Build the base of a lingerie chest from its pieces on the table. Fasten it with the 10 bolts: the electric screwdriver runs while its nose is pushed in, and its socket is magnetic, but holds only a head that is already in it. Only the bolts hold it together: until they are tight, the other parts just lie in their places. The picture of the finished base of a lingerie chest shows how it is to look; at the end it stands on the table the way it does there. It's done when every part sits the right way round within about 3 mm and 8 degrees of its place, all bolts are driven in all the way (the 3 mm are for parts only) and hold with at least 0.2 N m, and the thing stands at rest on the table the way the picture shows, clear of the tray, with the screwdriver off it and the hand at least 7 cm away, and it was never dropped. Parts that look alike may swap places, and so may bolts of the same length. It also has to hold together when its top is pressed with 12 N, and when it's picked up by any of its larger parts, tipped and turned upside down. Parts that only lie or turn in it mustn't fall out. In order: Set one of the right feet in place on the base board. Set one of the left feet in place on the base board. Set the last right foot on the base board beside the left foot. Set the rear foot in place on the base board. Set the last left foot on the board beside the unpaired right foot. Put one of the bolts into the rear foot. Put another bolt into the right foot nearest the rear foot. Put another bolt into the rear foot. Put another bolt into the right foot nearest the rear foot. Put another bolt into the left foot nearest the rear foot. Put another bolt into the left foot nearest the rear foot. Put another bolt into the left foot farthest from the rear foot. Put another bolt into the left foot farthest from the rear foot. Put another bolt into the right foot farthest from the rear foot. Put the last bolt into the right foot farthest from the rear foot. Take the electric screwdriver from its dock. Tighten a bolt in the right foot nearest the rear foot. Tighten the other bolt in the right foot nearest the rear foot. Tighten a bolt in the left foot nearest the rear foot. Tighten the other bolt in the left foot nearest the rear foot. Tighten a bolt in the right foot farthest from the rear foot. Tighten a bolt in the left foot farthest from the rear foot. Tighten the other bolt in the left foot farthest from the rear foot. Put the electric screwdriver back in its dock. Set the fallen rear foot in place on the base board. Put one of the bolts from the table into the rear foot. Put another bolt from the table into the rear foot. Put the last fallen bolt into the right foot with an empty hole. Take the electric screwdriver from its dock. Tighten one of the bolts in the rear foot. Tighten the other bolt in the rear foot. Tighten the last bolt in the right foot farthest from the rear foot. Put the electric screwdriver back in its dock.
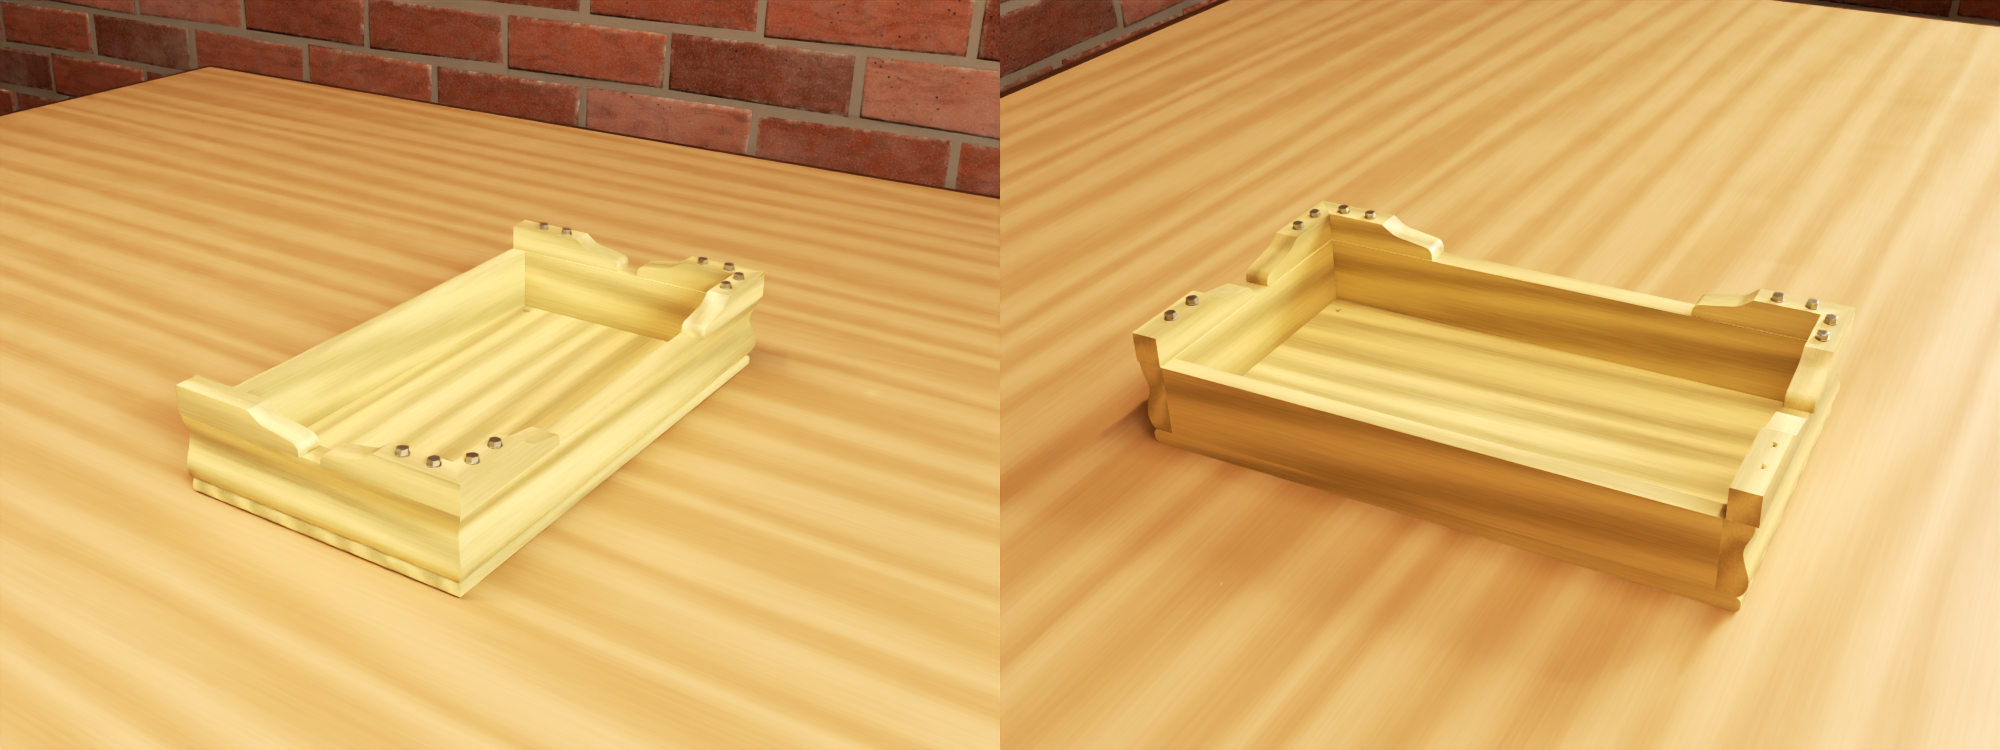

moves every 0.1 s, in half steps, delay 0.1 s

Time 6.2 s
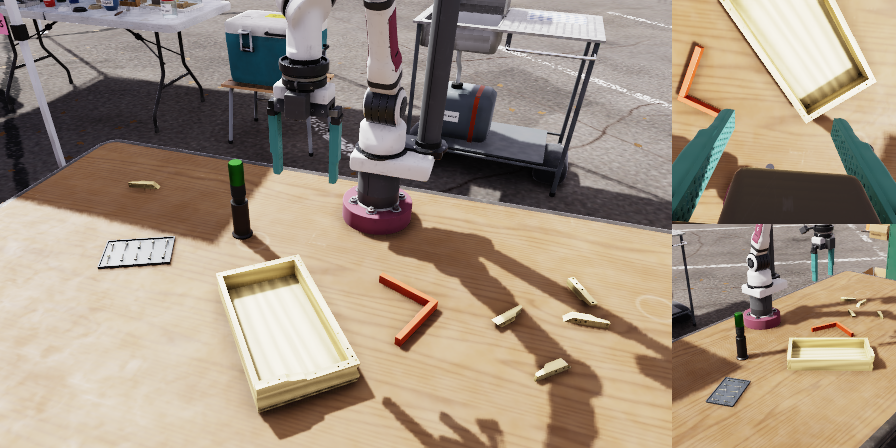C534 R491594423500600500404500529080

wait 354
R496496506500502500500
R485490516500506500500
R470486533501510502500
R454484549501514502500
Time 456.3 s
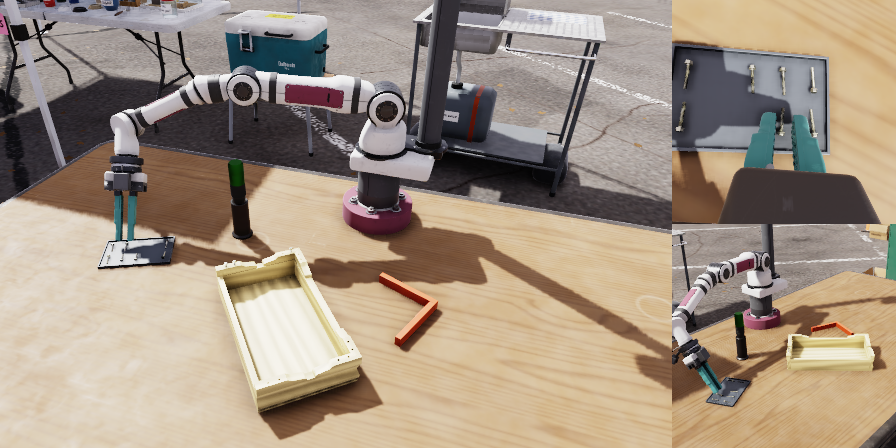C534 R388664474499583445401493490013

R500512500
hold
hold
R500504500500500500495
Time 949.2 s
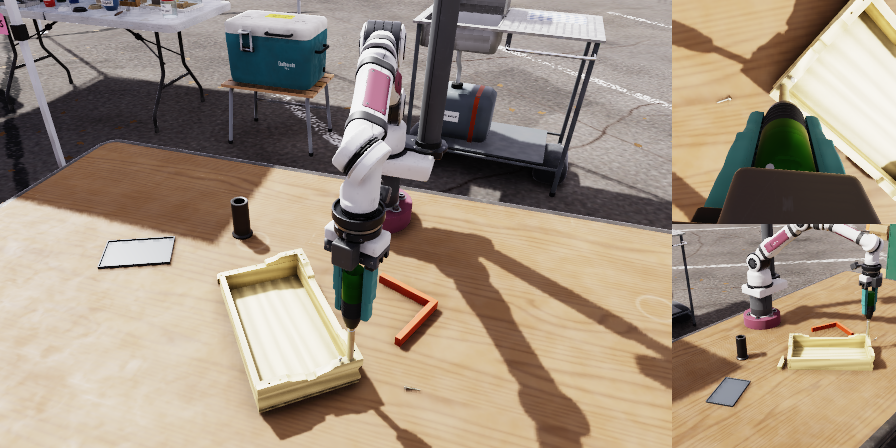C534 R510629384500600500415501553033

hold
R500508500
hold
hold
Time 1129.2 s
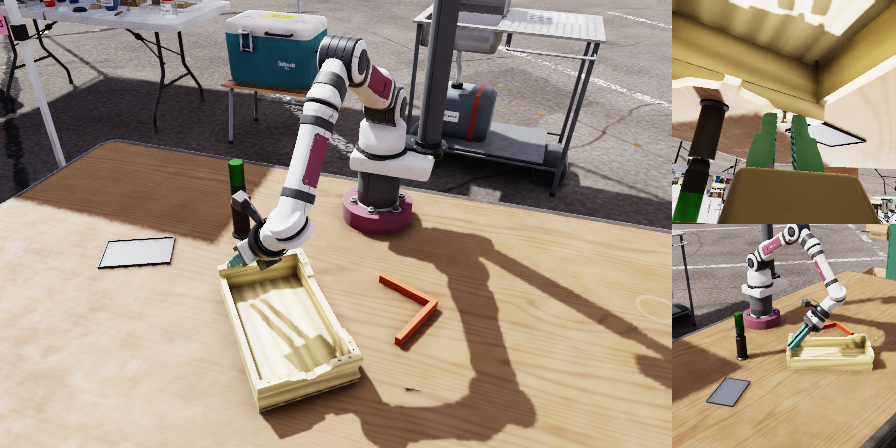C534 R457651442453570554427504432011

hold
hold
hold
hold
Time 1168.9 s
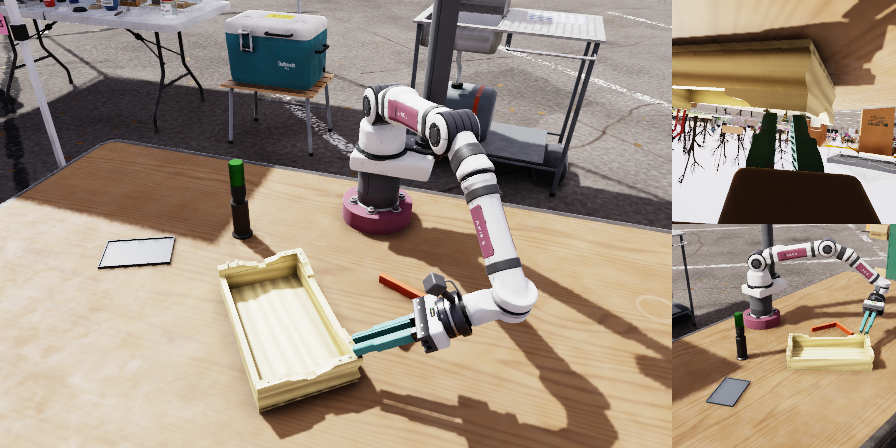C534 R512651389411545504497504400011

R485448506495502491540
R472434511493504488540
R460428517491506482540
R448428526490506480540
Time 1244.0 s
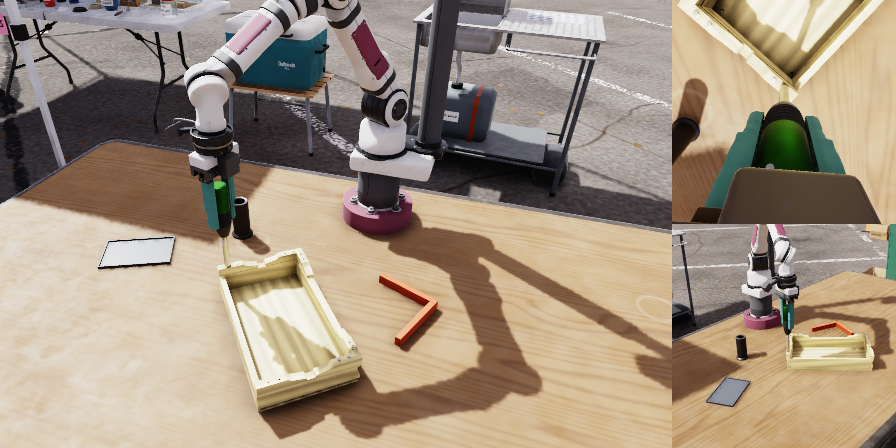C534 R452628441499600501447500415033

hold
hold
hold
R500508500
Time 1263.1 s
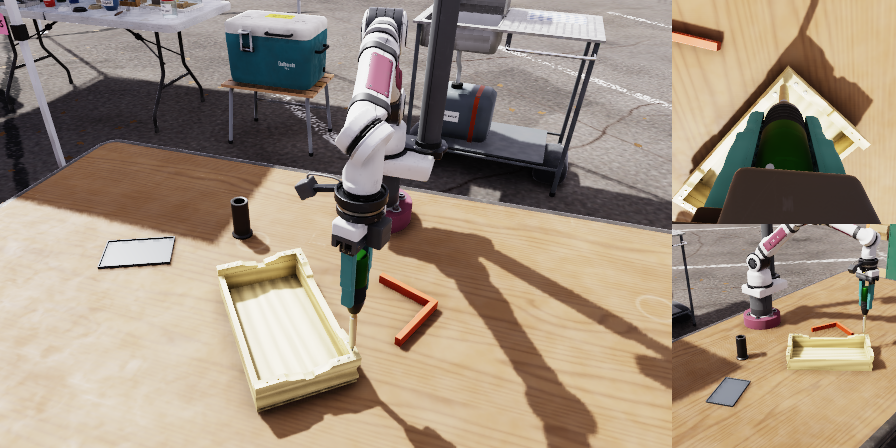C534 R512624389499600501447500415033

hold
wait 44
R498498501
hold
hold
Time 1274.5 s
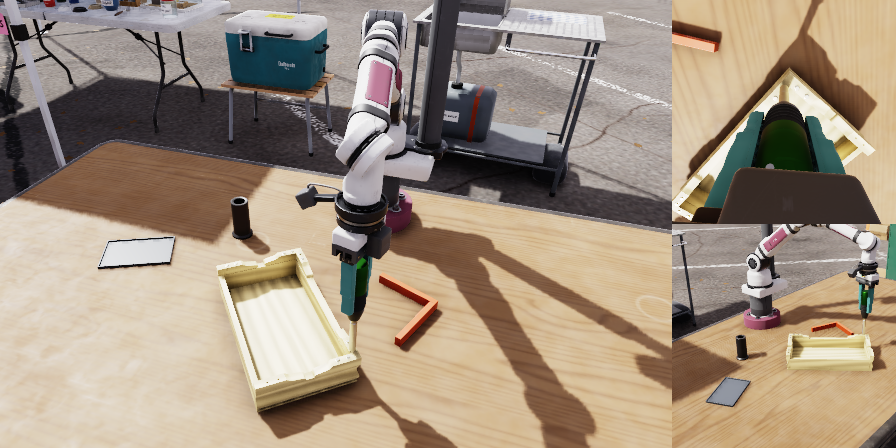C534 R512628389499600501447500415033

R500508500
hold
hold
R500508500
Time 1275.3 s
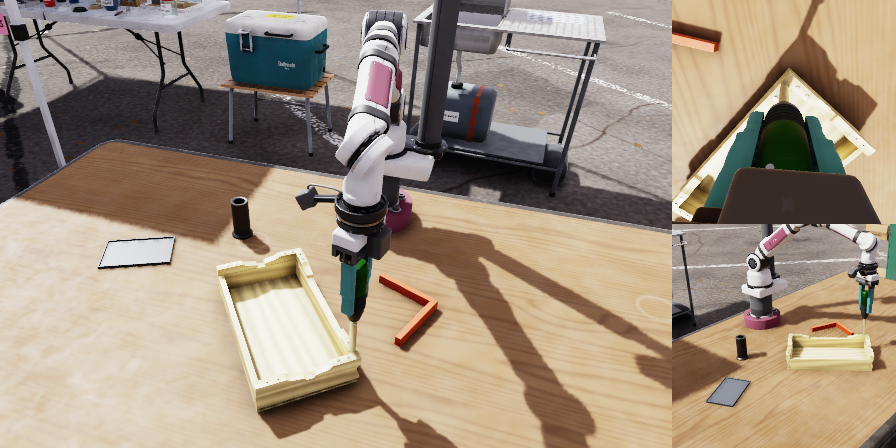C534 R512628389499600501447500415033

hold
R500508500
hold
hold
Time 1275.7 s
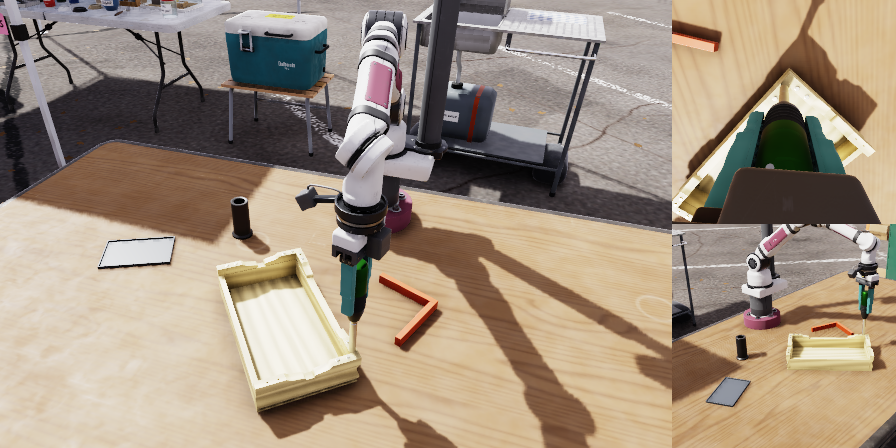C534 R512628389499600501447500415033

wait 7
R500504500
R497502499499500498500
R496502500500500494500
R490502497502500489500
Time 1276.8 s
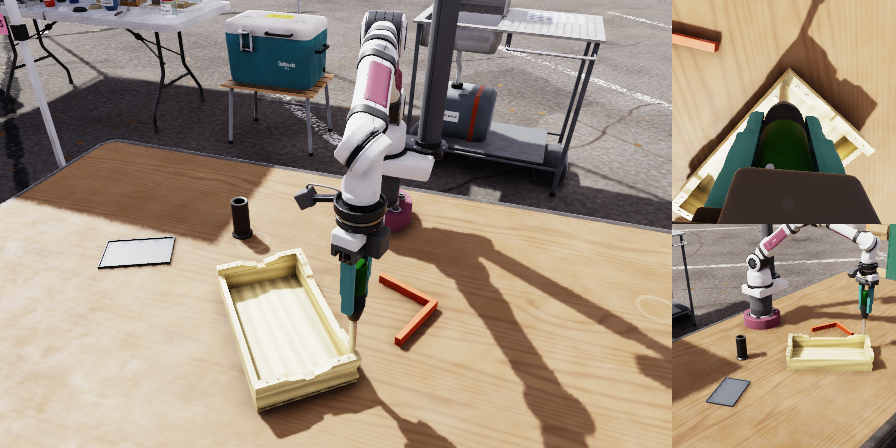C534 R511628388500600501447501415033

R486504497503500486500
R484506497504500482500
R482506496503502480500
R482506496504502482500
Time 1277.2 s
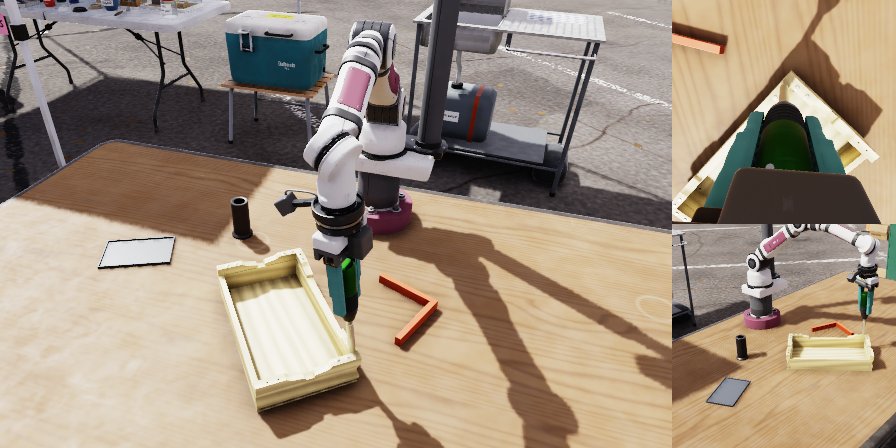C534 R509628388512599503448509415033

R482508496506500481500
R482510496506500481500
R483510496504500482500
R486510497503500486500
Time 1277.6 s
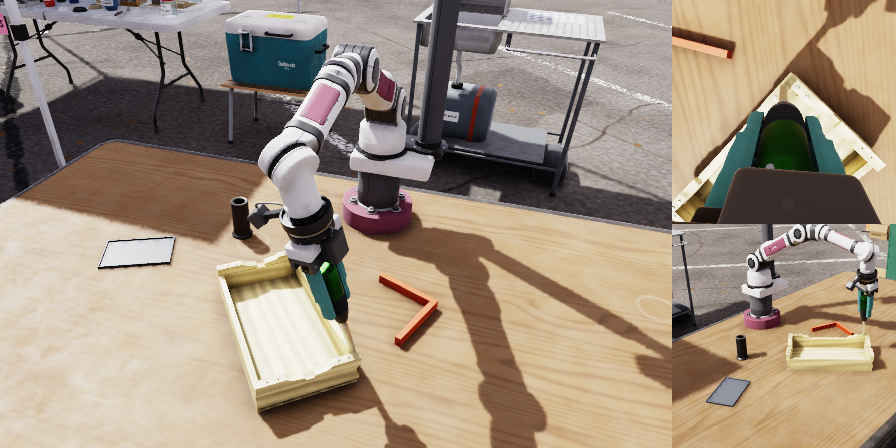C534 R505628387526596507450520416033

R489508498502500489500
R493504498
R497500499
R502494499500500504500
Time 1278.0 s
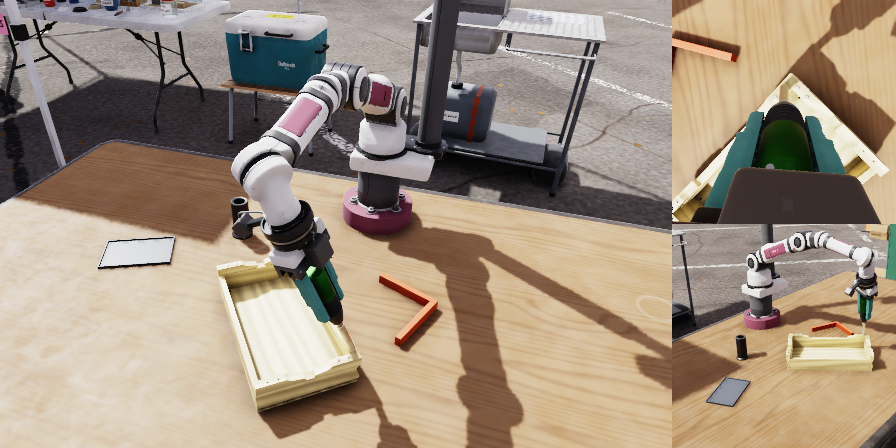C534 R503629387533594508452524416033

R506486500499500509500
R505476502499500509500
R498472505
R483466513499500503500
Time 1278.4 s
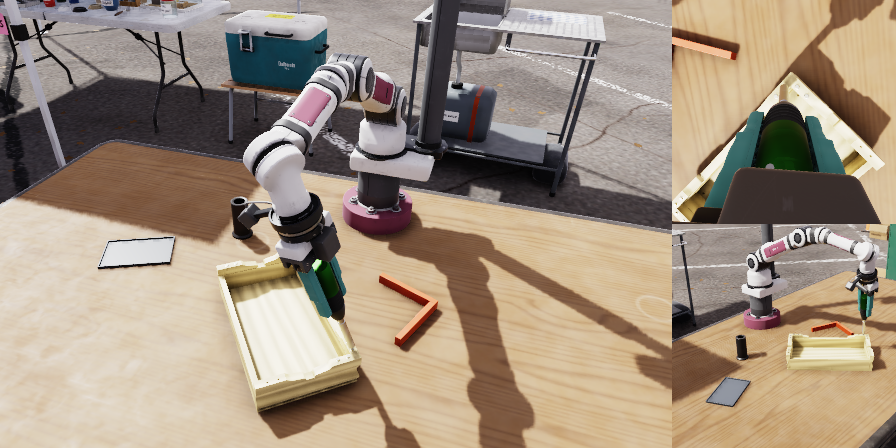C534 R504626387528596508451521416033

R469460520499500503500
R451454533500500504500
R434456546500500506500
R424460559500500506500
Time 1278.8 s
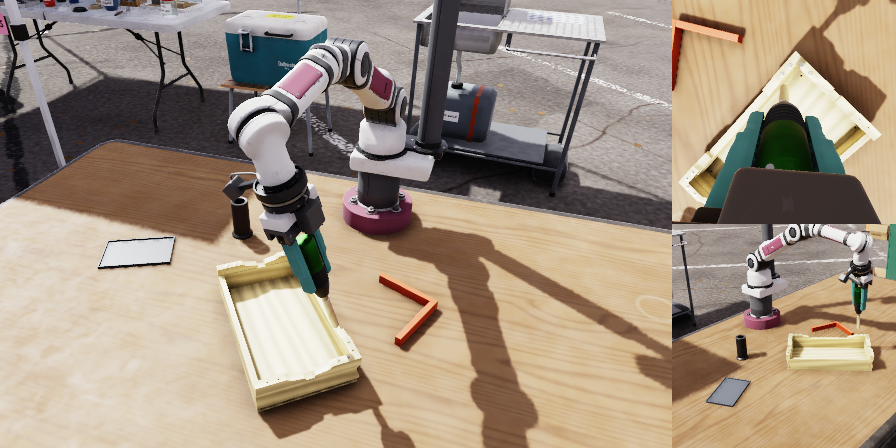C534 R496618392526596507450519416032

R420468566500500506500
R420474573499500509500
R420478577499500509500
R424482582501500508500
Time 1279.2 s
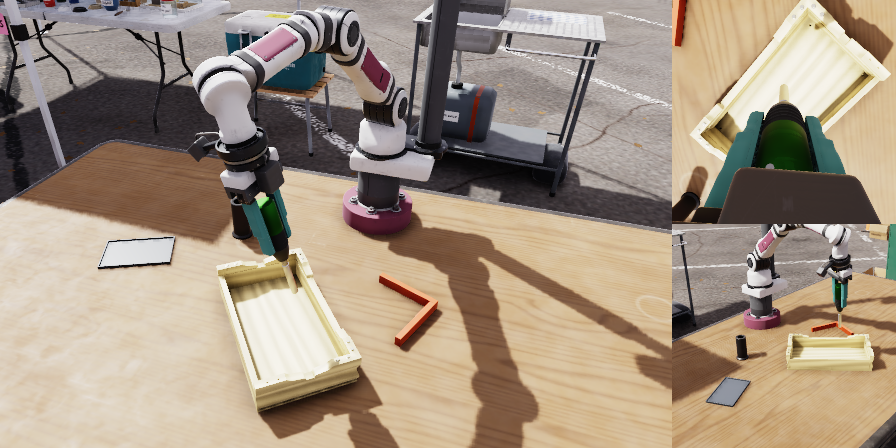C534 R480612406521598505449515415033

R427486585501500508500
R432488587501500508500
R438488590501500508500
R443490594499498509500
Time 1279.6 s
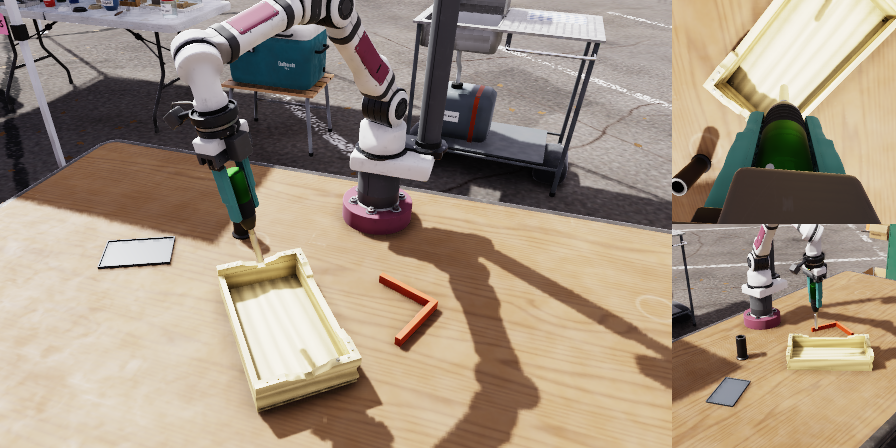C534 R466609423516599504448512415033

R449492596499498509500
R454494599501500508500
R457494602501500508500
R465498605500500506500
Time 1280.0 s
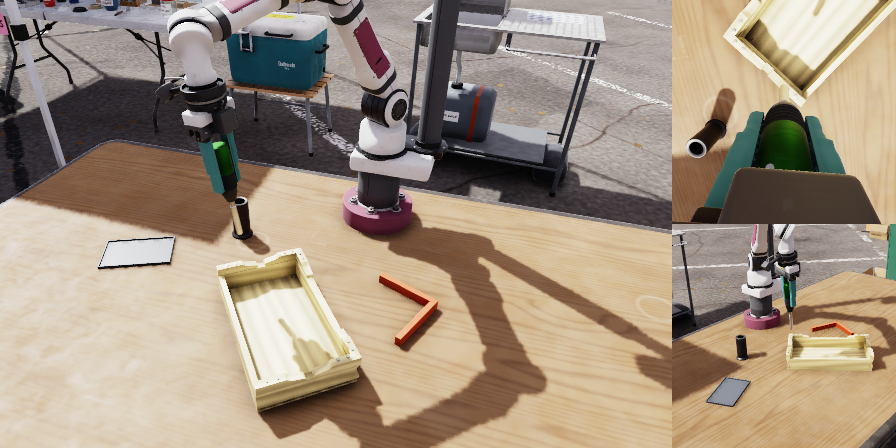C534 R456608443510599503448508415033

R470500607500500506500
R476504607501500508500
R484506606501500508500
R491510606501500508500
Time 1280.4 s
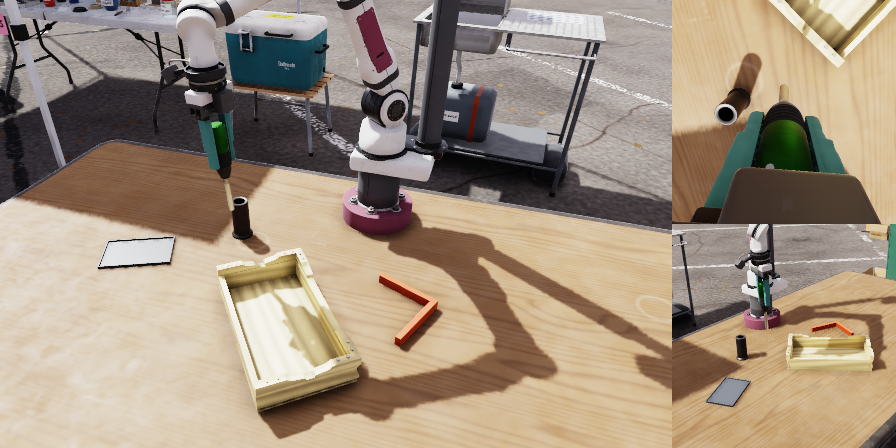C534 R450609465505600501447503415033

R499516605502500506500
R501524594502500506500
R503528576502500506500
R503526552
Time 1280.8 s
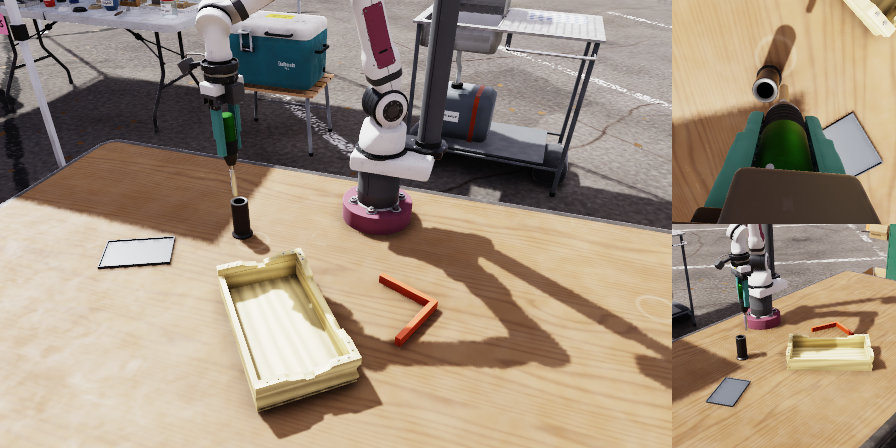C534 R450613484500600500447500415033

R503522531501500502500
R503514514
hold
R501500502
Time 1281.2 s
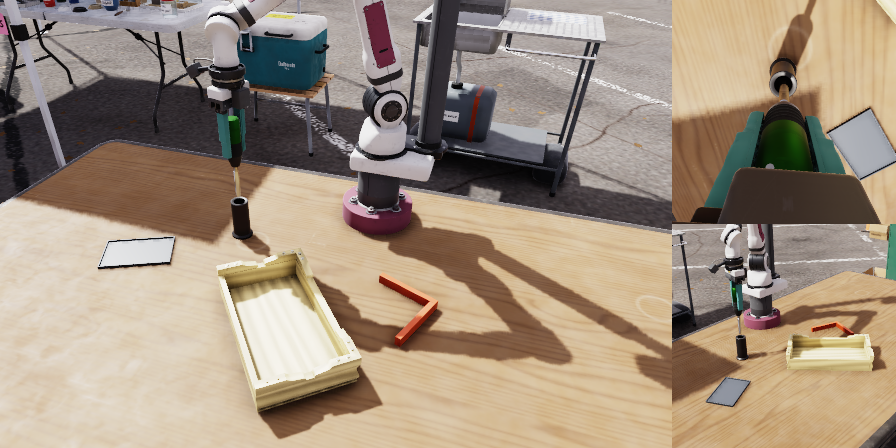C534 R451617490498600500447499415033

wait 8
R500500500
R500506500
R500514500
R500526500
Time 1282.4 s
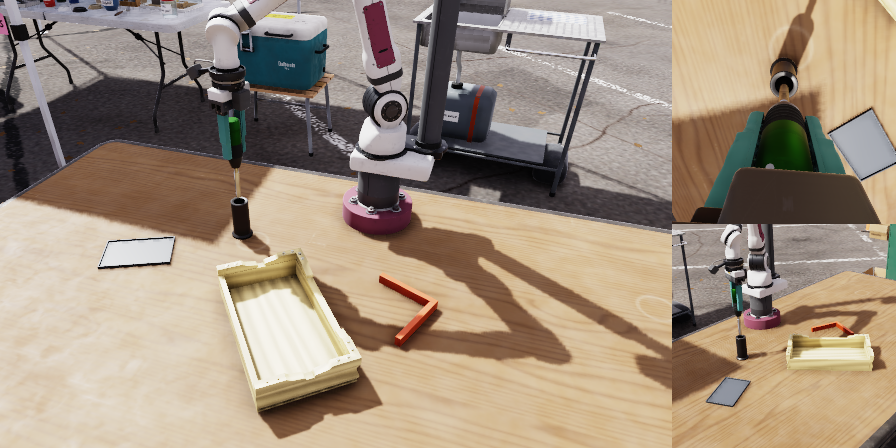C534 R451618490498600500447500415033

R498538501
R500550500
R500552500501500502500
R500552500
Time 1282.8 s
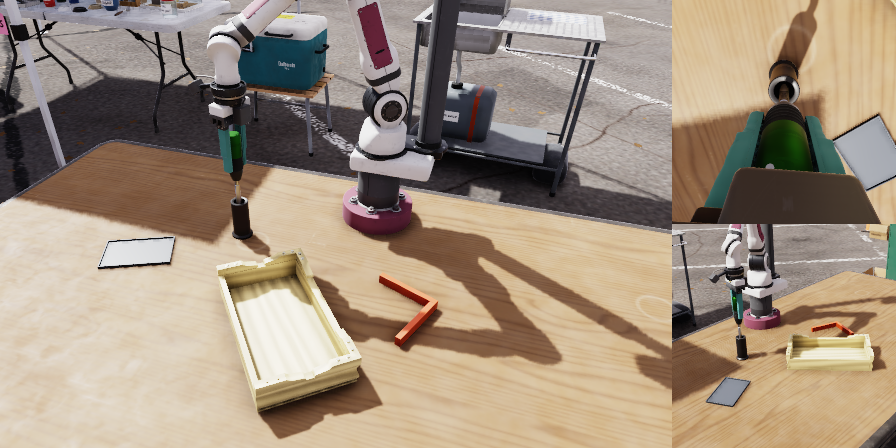C534 R451627490499600501447500415033

R500552500
R500546500
R502538499
R502526499
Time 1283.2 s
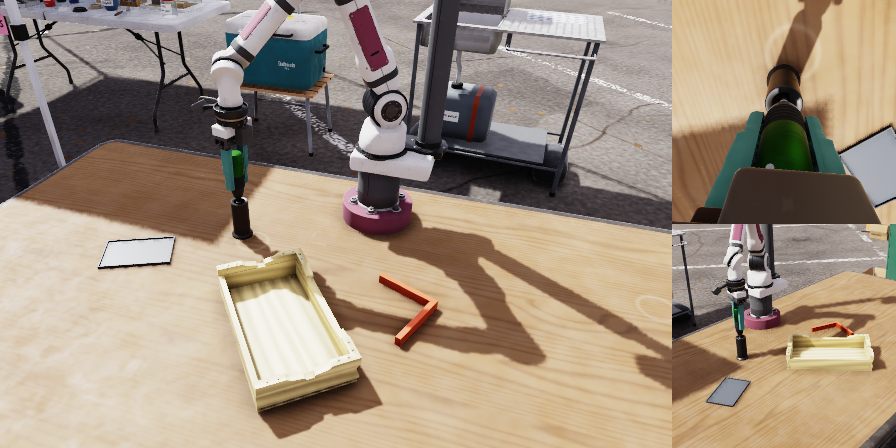C534 R451637490498600501447500415033

R500518500
R500510500
R501506502
hold
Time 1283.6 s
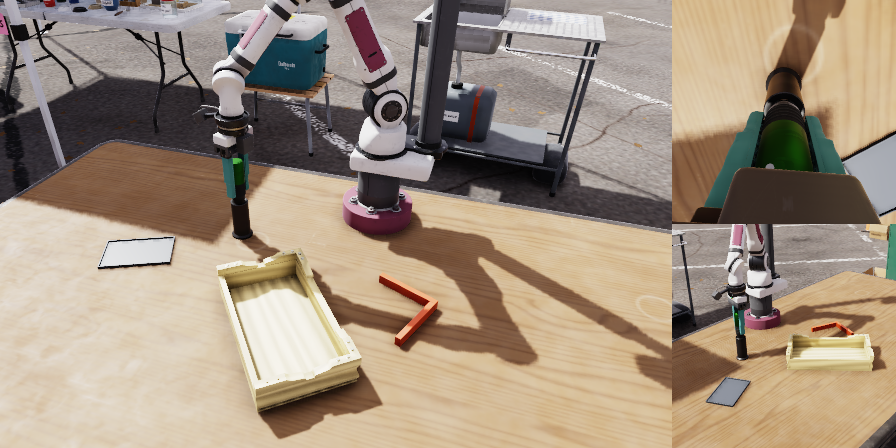C534 R451641490498600501447500415033

hold
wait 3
R498502501502500499519
hold
hold
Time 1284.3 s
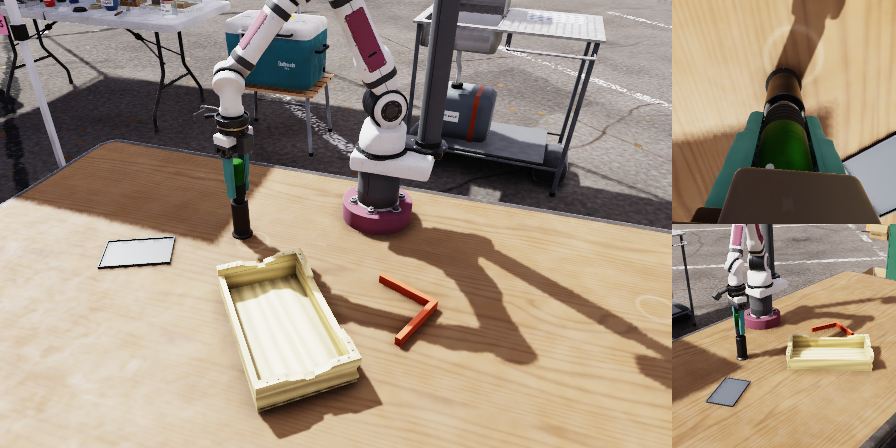C534 R451641490498600501447500415033

hold
R500494500
R503482501
R501466502
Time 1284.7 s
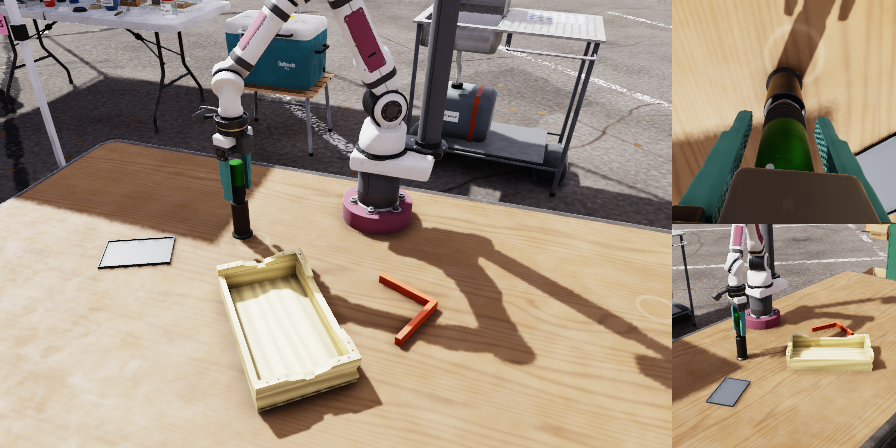C534 R451641490498600501447500415052

R500450500
R499438498
R499428498
R500426500
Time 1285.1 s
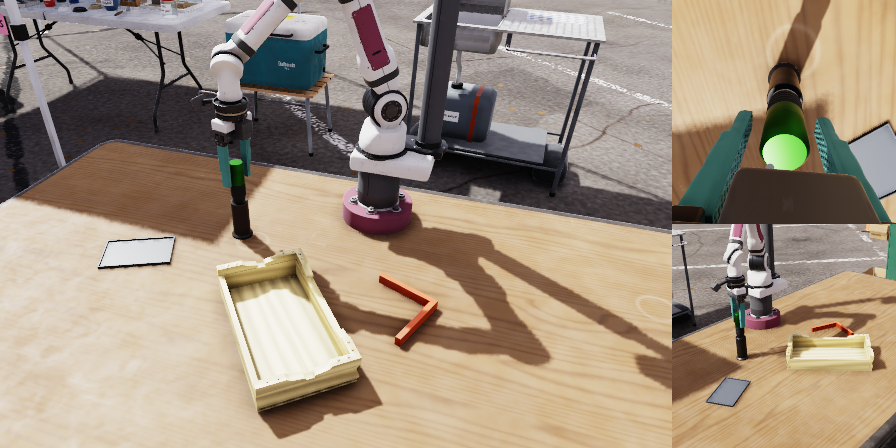C534 R451632490498600501447500415052

R503428501
R503436501
R500450500
R499468498
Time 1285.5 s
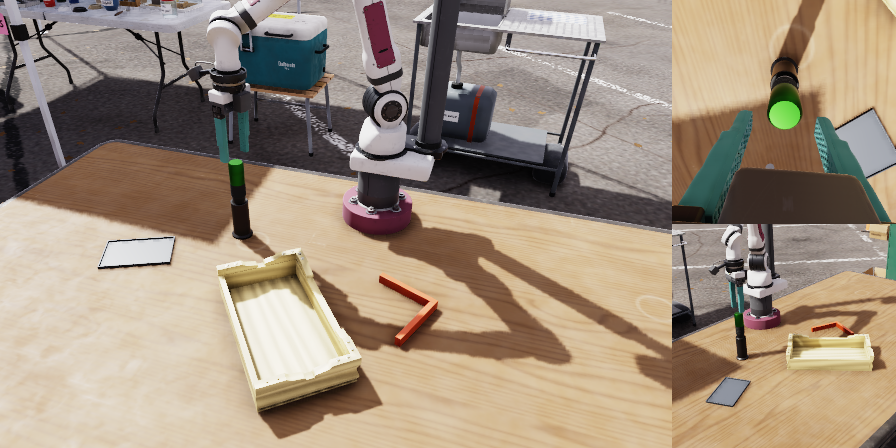C534 R451617490498600501447500415052

R500486500
hold
hold
R500500500
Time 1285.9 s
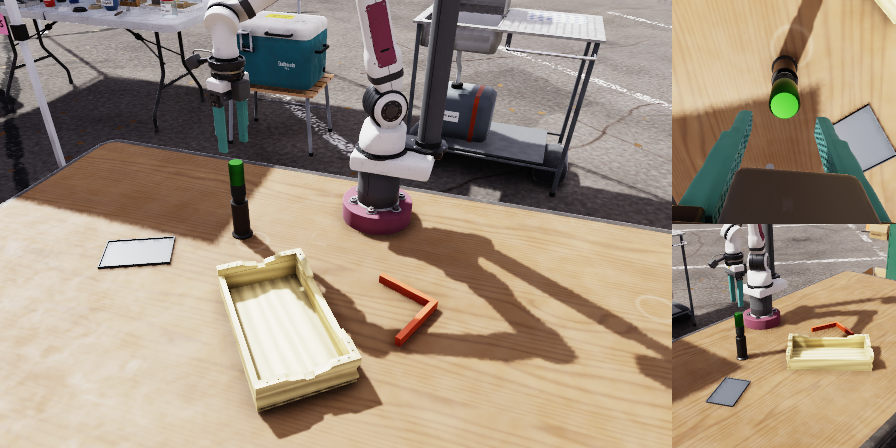C534 R451613490498600501447500415052

hold
hold
hold
hold
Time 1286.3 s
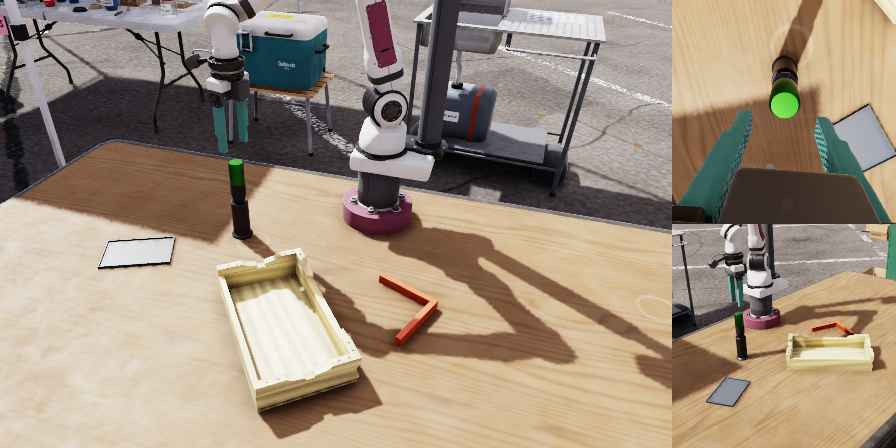C534 R451613490498600501447500415052

hold
hold
hold
hold
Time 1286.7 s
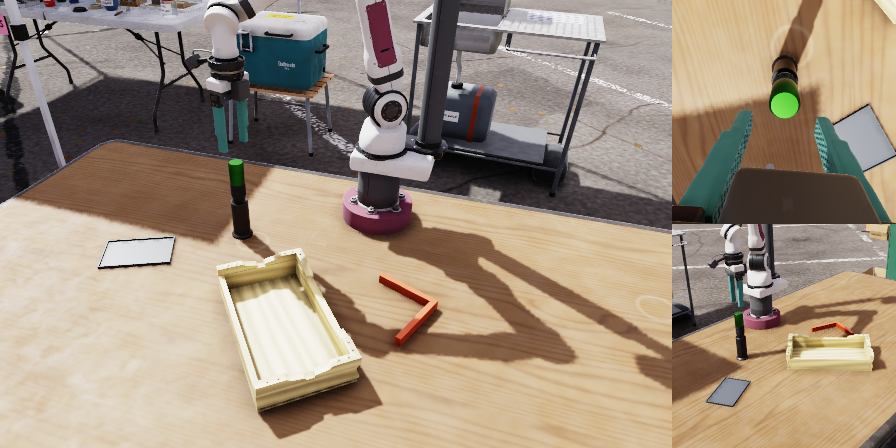C534 R451613490498600501447500415052

done
